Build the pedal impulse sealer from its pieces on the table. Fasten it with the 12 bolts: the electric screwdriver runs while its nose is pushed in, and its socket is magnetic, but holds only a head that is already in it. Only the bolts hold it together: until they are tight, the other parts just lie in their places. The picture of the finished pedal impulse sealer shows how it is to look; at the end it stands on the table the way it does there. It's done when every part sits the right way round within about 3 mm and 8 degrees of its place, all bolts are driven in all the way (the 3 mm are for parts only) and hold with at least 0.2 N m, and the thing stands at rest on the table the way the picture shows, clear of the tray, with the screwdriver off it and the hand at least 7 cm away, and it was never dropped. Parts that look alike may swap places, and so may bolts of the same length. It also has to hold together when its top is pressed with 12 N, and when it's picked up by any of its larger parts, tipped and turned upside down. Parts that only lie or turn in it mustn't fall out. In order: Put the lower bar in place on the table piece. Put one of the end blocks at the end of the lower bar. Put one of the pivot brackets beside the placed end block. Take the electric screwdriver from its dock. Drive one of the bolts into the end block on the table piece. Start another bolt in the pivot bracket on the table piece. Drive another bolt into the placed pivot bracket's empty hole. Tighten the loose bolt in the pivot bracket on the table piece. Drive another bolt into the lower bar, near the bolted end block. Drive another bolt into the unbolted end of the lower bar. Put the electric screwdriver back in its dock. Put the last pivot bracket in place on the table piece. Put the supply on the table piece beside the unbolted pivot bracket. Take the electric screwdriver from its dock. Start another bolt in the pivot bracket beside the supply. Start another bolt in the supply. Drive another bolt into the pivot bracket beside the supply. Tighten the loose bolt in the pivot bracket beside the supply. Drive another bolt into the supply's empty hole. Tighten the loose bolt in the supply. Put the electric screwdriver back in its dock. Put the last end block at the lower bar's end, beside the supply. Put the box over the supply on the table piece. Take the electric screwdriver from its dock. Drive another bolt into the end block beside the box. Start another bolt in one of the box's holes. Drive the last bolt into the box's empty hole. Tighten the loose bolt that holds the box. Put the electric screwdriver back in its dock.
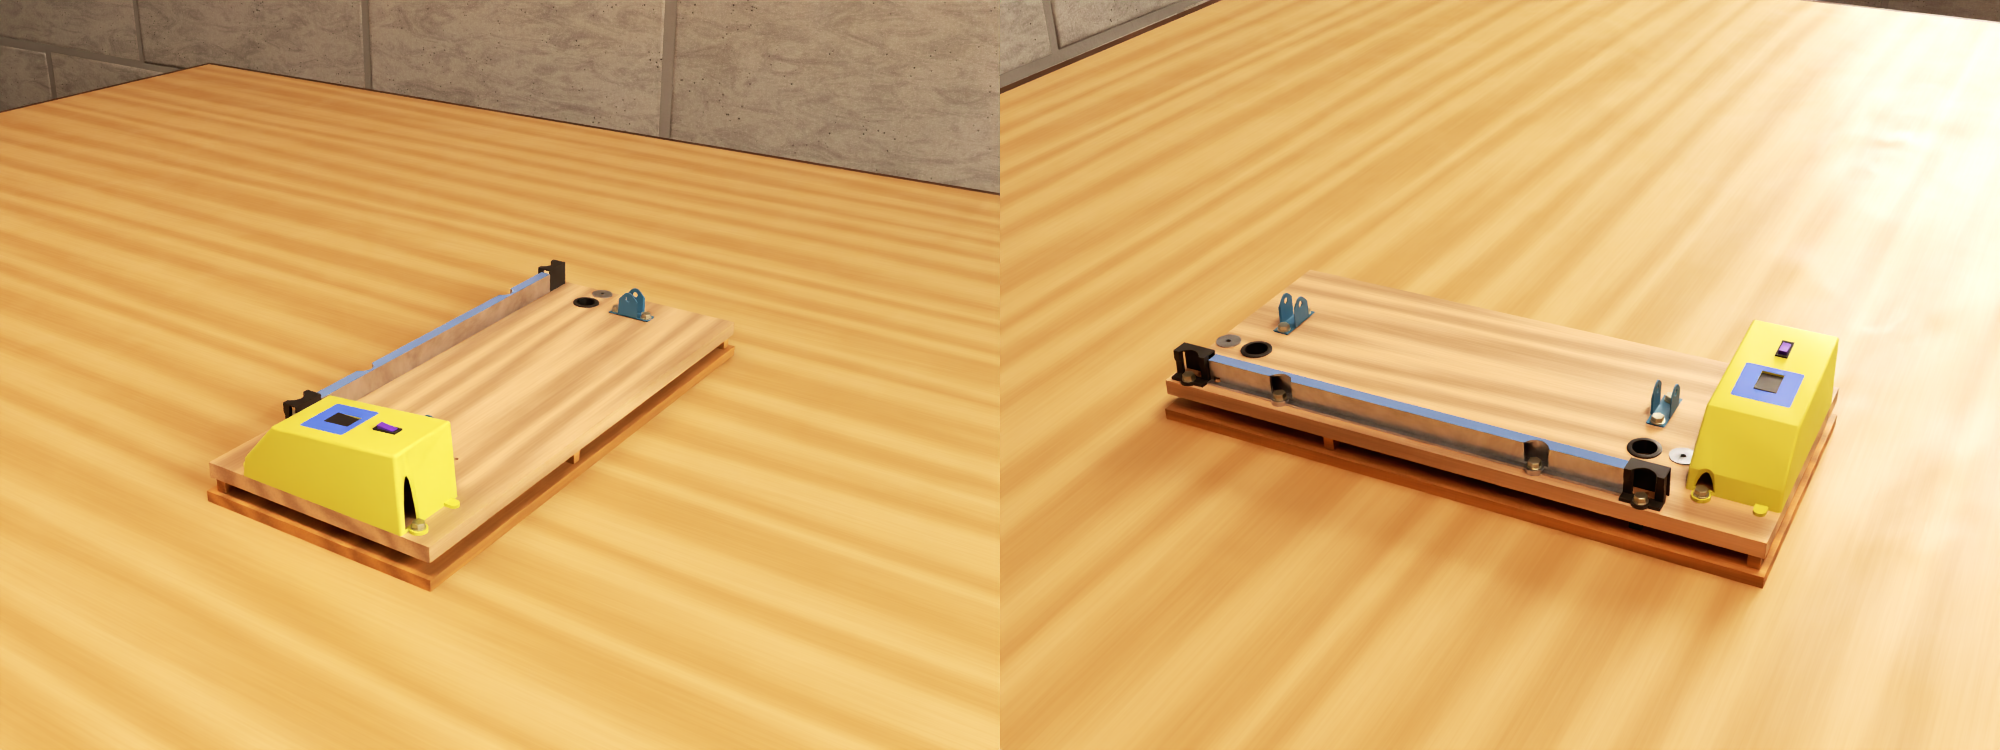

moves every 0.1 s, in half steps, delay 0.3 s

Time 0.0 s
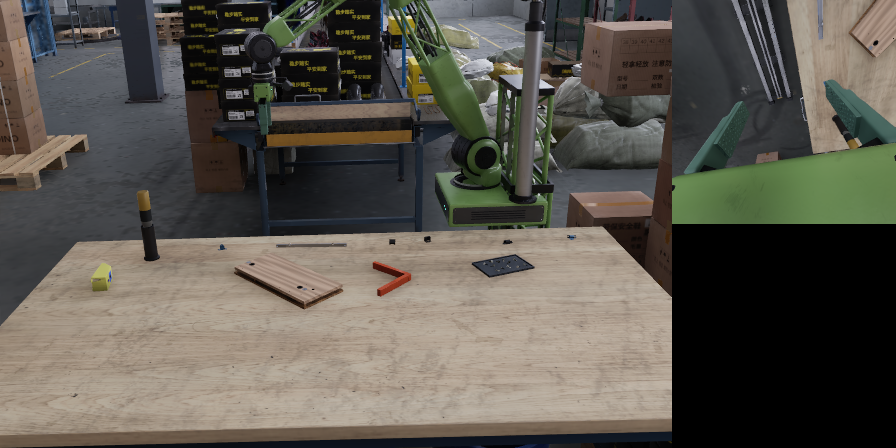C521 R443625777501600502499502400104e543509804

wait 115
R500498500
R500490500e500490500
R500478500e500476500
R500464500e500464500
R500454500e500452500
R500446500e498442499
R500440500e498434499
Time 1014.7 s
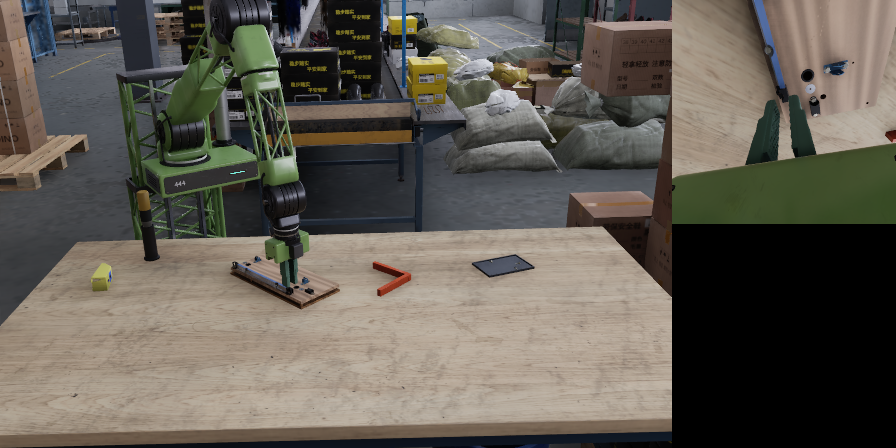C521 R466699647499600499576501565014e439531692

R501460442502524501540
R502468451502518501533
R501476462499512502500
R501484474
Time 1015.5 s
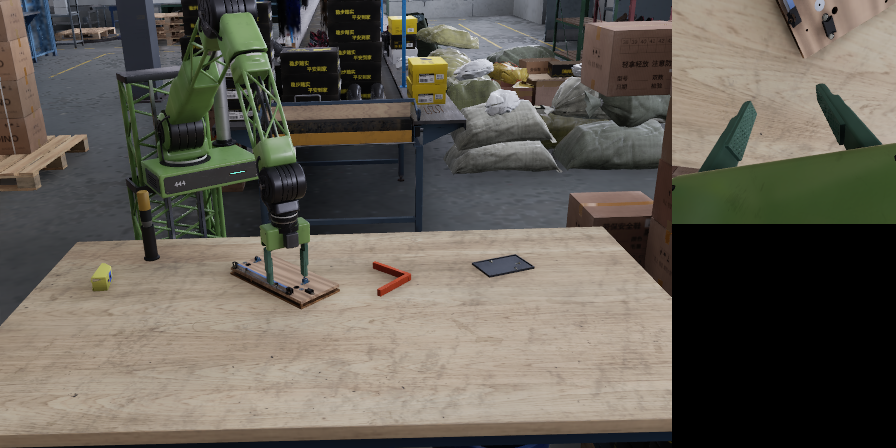C521 R466685628497600500590502544080e433529690

hold
B501500499
B502503494
B504507486
B507511479
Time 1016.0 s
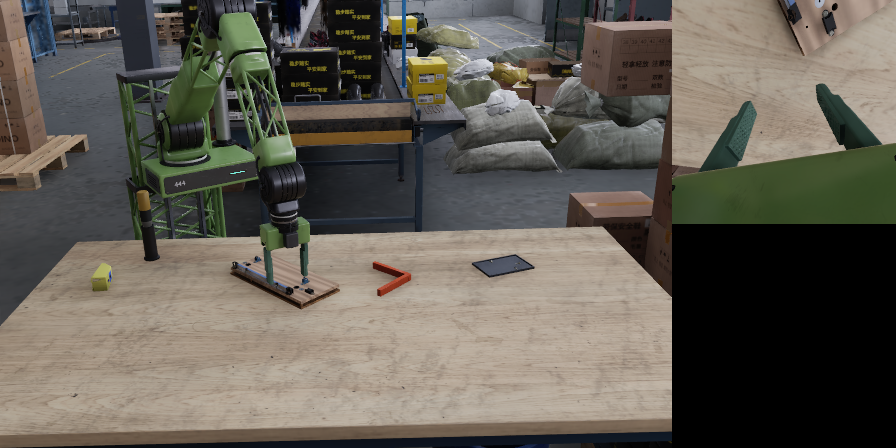C521 R466685627498600501590502544080e433529690

B509516472
B511521464
B513525457
B515529451
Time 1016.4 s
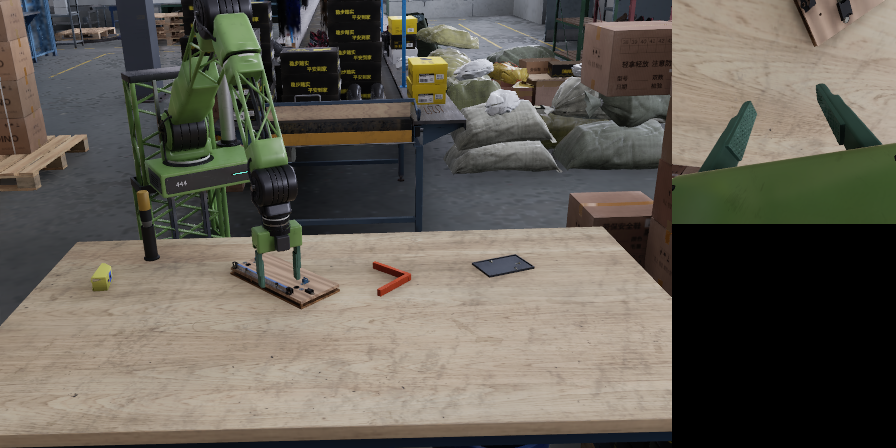C521 R459685621498600501592502539080e430529686

B516534446
B516539441
B515544435
B514549430
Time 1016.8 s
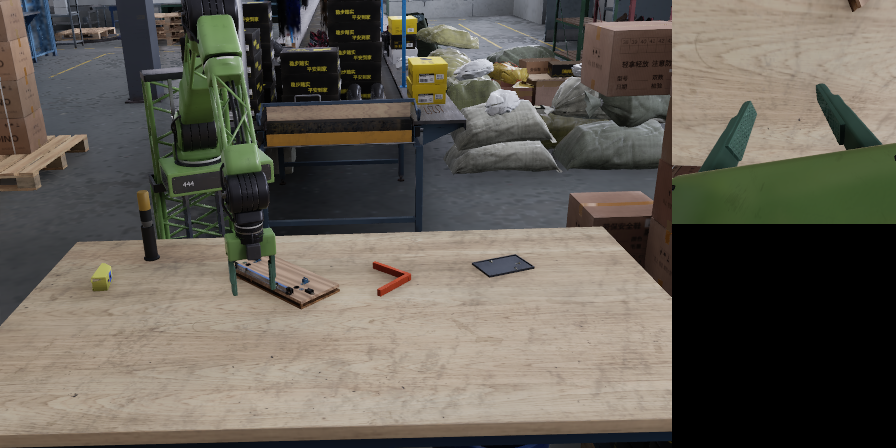C521 R442685609498600501597502525080e423529678

B513553427
B511557424
B508560421
B504563419
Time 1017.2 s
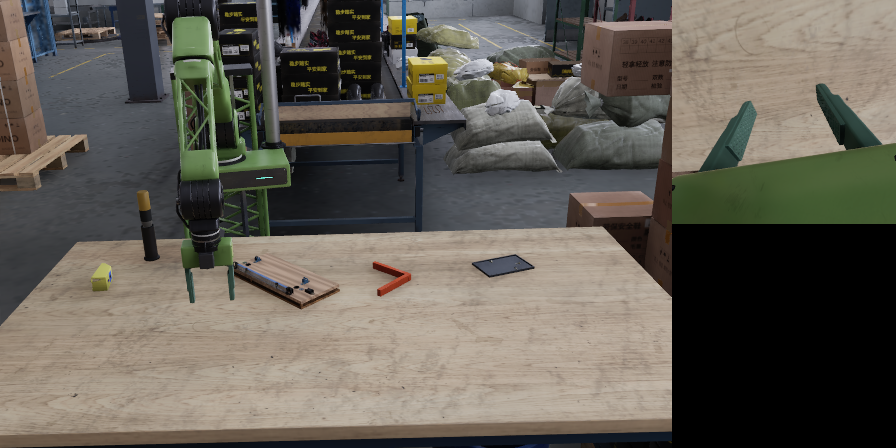C521 R417685601498600502600502504080e413529672

B500564419
B497565418
B492564418
B488562419
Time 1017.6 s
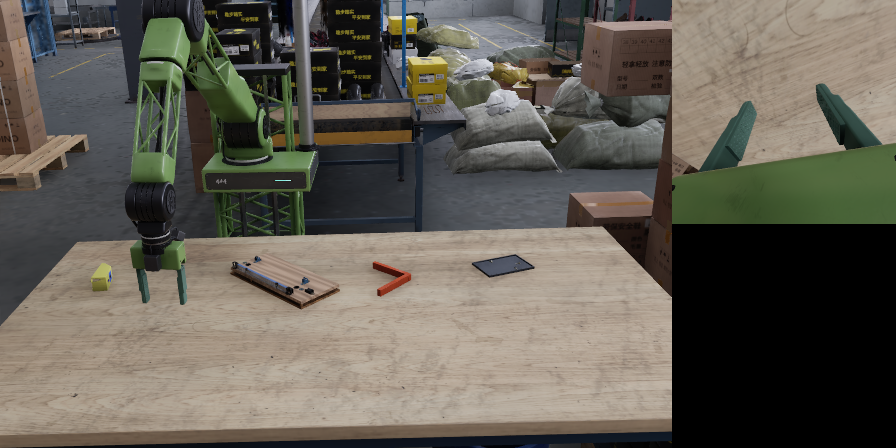C521 R389685604499600502598502479080e402529674

B485560421
B482556423
B480552425
B478547429
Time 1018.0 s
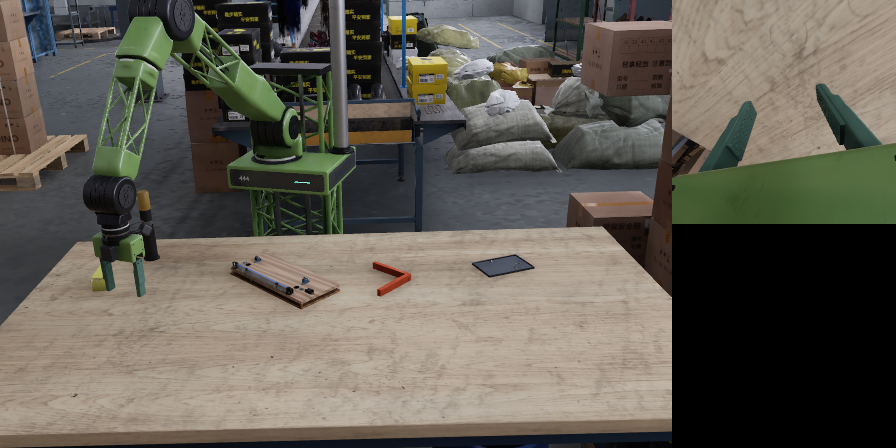C521 R363685621499600502589502455080e393529685

B477542434
B478537438
B479533443
B479527449
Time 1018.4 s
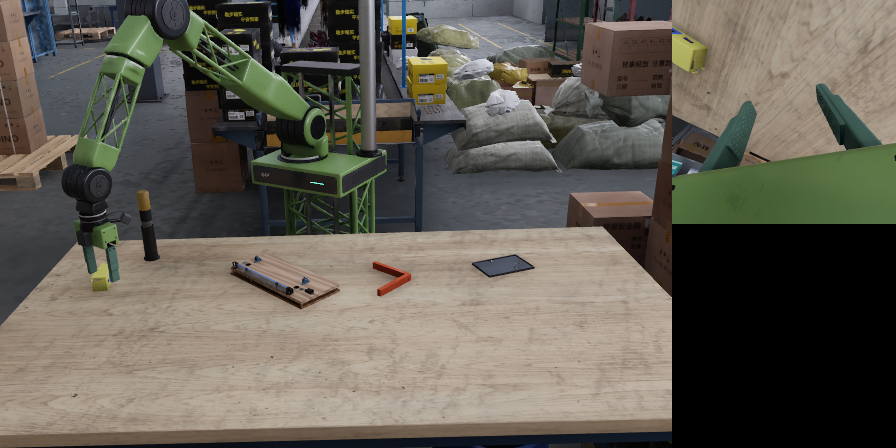C521 R344685647500600502578502437080e387529703

B481522456
B485519462
B487515469
B489510476
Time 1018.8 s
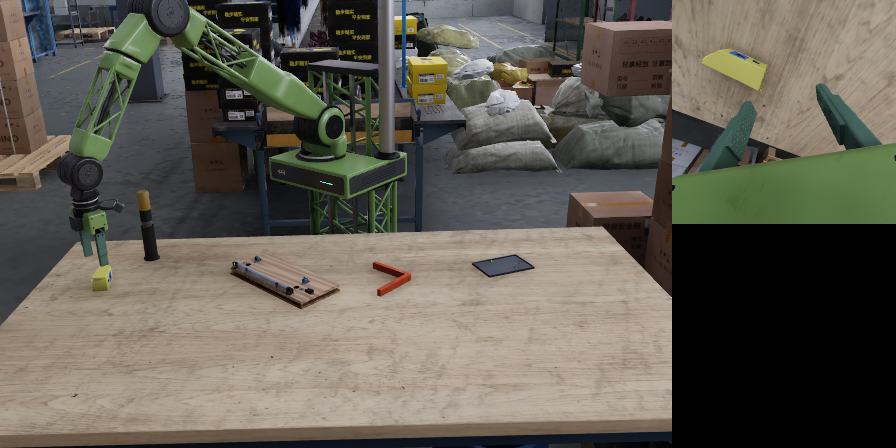C521 R332684673500600502565502424080e384529719

B492506484
B496504491
hold
hold
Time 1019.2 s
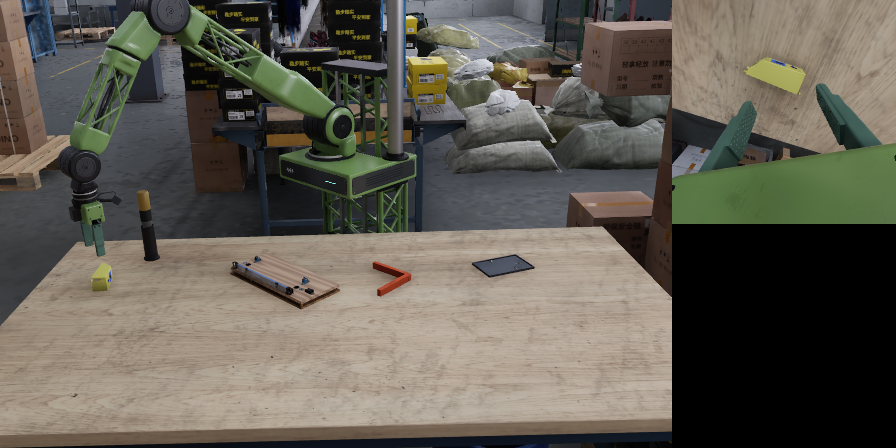C521 R328685684500600502560502420080e384529728

hold
hold
hold
hold
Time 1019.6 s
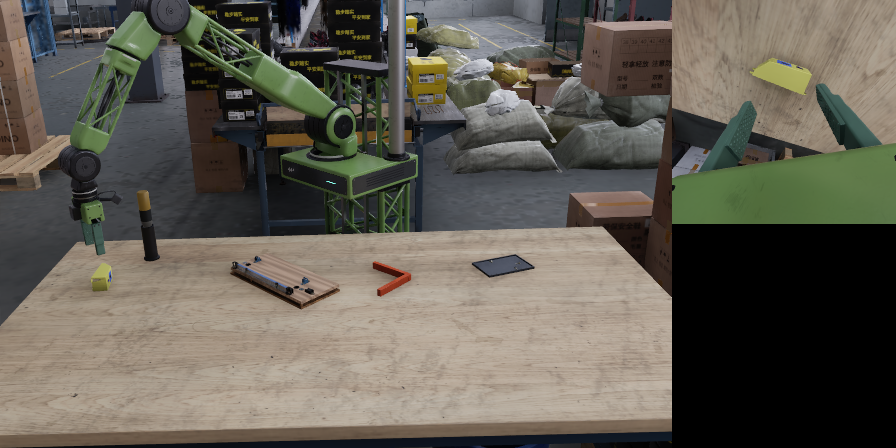C521 R328685685500600503560502420080e383529729

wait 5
R500502500
R497512501
R493524500
R490534500
R492536502
R496530502
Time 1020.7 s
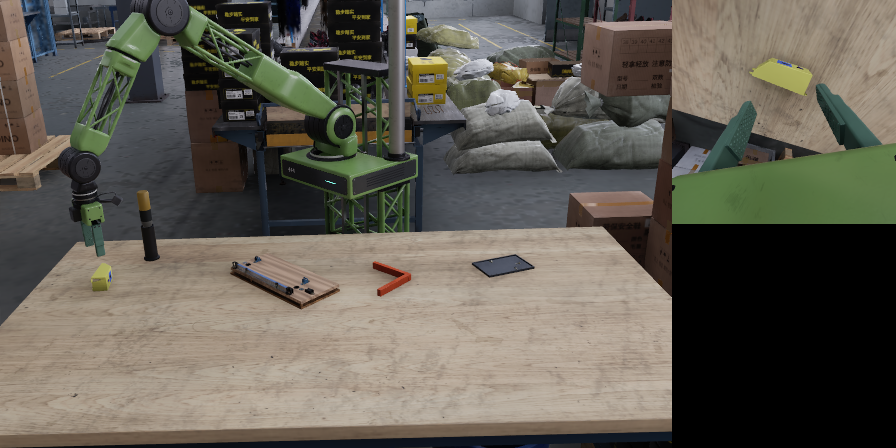C521 R327687685500600503560502420080e382531728

R500520500499502502500
R500510500
R500504500500500500500
hold
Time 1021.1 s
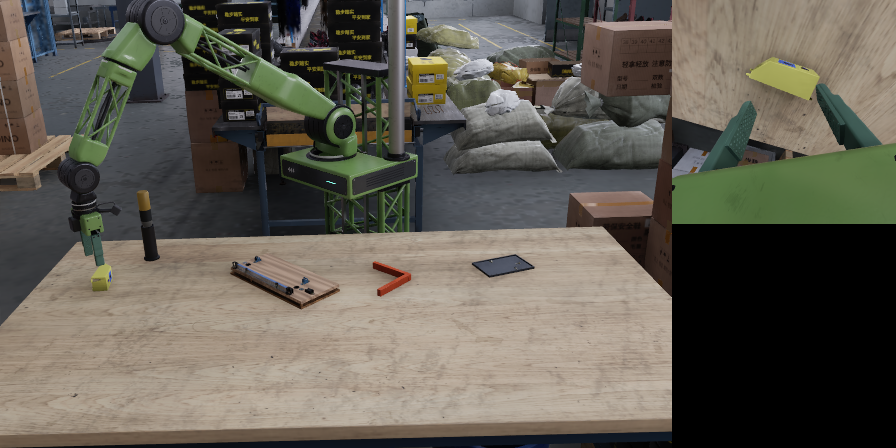C521 R326694685500600502560502420080e379536727

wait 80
R500498500
R500488500
R503478499498502503500
R506482502496510509500
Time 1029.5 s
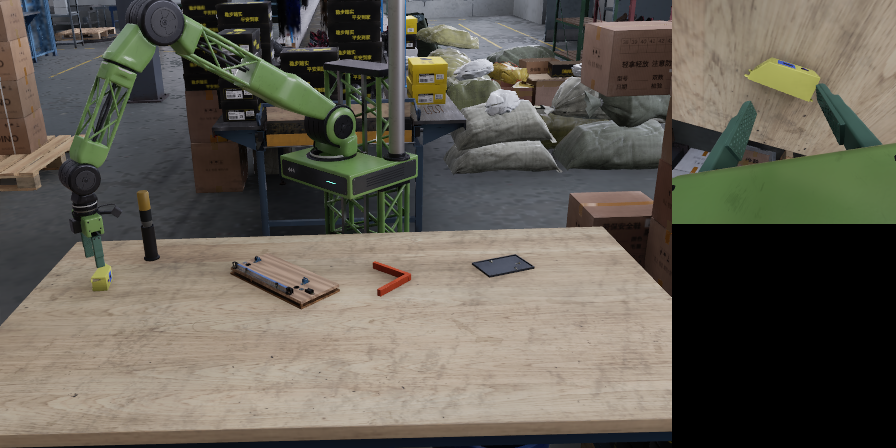C521 R326694685500600502560502420080e379536727

R508492503496518517524
R508500503494522520500
R509502501493522522500
R506502502495518518500
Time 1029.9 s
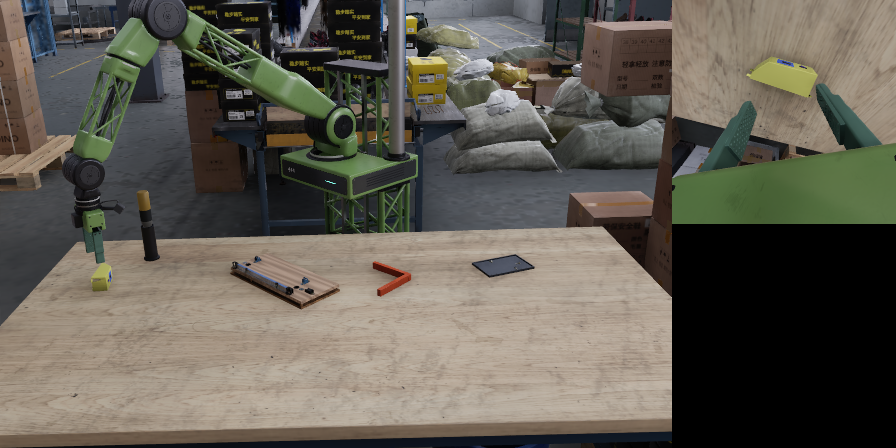C521 R327691685493600500553504415081e383531727

R506502499495514514500
R504504501495514514500
R502504501497512512500
R502504501498512511500
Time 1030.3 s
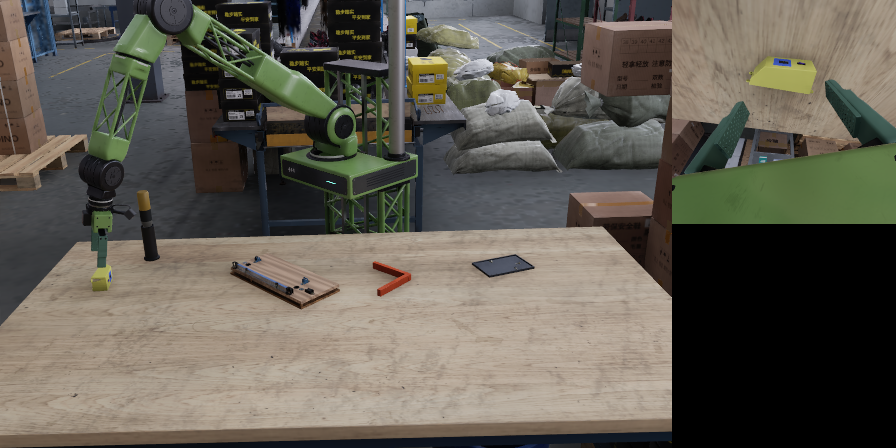C521 R328691686478598497539506408104e386529726

R502504501498510511500
R504502498496510509500
R503504499496510509500
R502504501498510511500
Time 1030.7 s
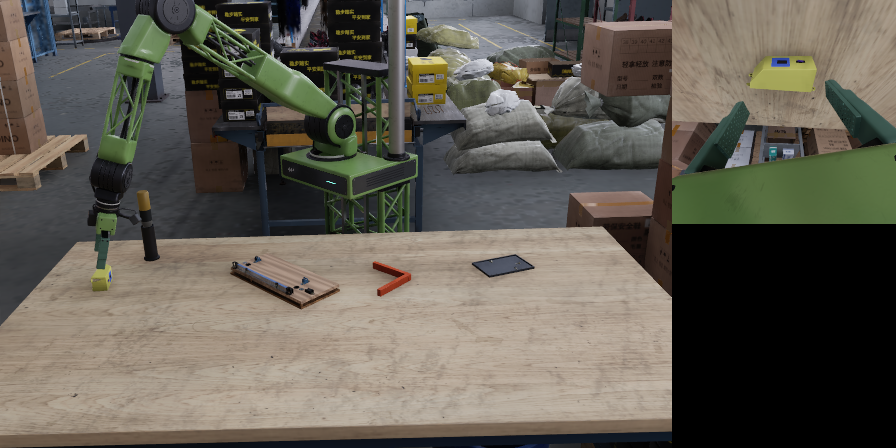C521 R329692686470595497531507405104e388528724

R503504499498510511500
R503504499496512509500
R500506500497514512500
R499508502495514514500
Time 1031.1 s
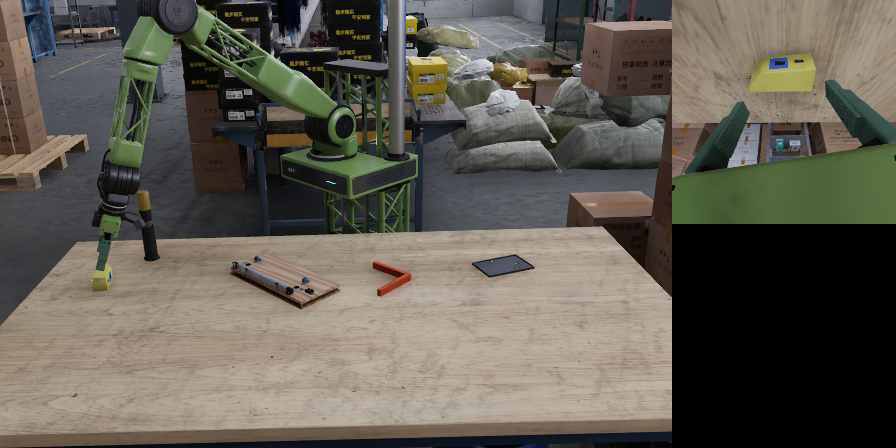C521 R330693686463593497524507403104e390529722

R500508500493516517500
R499508502494520520500
R500510500494522520500
R500522500494516515500
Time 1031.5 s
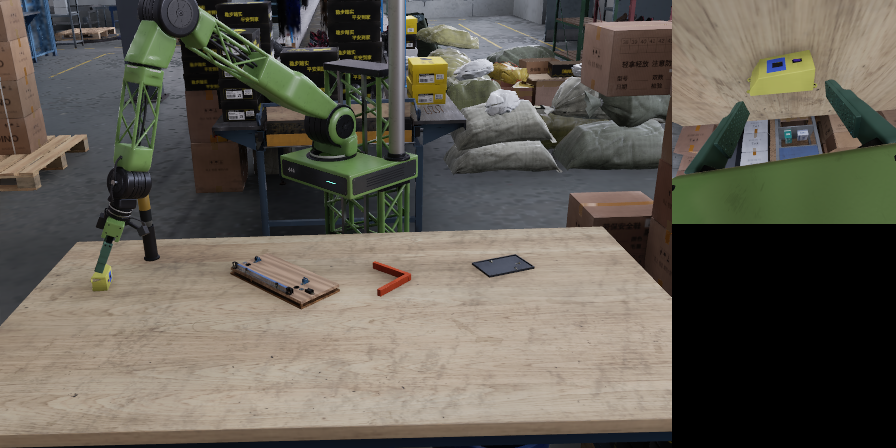C521 R329694686452588498510504401104e391531718

R500532500498510511500
R500534500
R502528501
R501518503
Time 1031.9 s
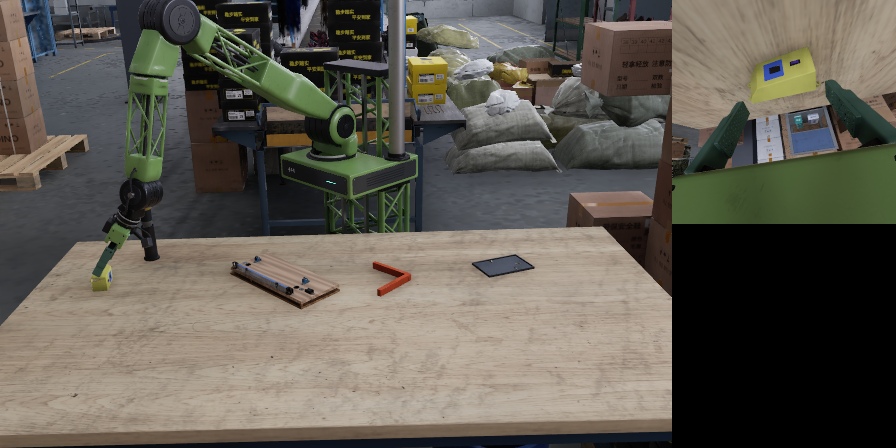C521 R329699686444583501500501400104e392537712

hold
hold
hold
hold
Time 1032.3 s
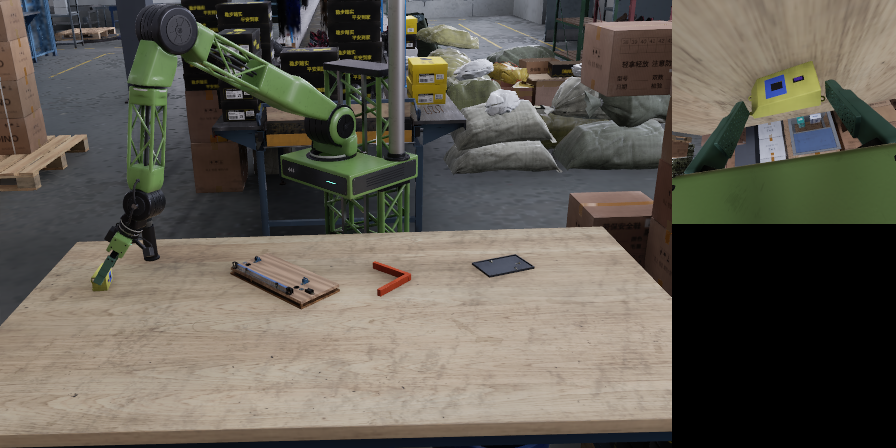C521 R330703686443582501499501400104e390540710

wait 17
R497502501
R494508501
R493512500500502500500
R490516500
R492514502
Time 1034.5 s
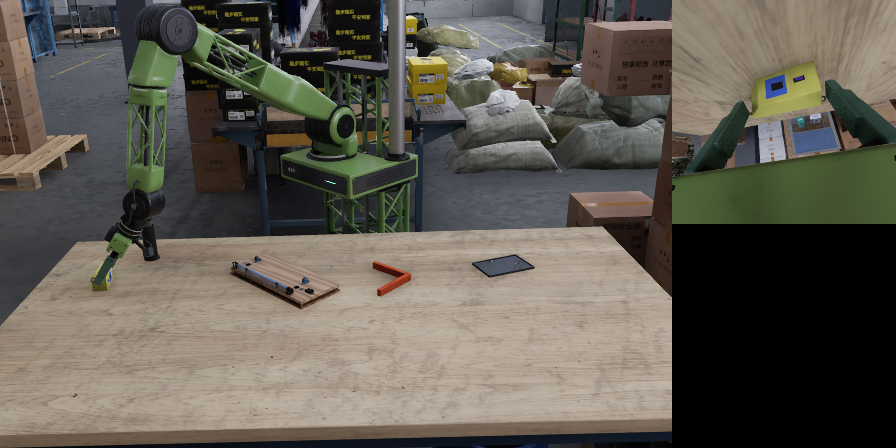C521 R329703686443582501499501400104e390541710

R492512502
R494506501
R496506499
R498502499499502502500
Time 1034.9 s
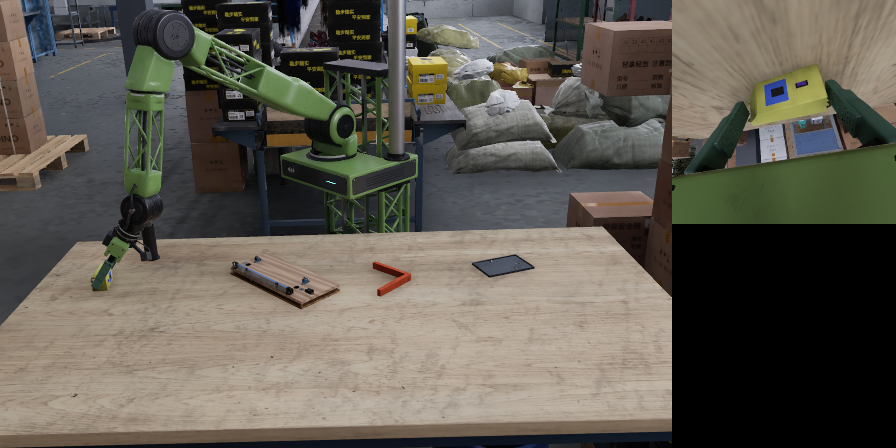C521 R327707687443582502499501400104e388544710

hold
R500500500500500500500
R499500502500500500482
R500500500500500500500
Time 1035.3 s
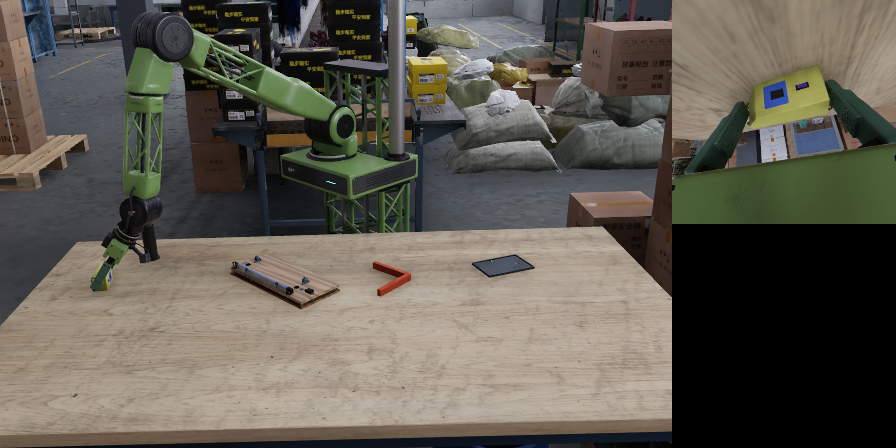C521 R327707687443582502498501400104e387545710

hold
R500500500
hold
hold
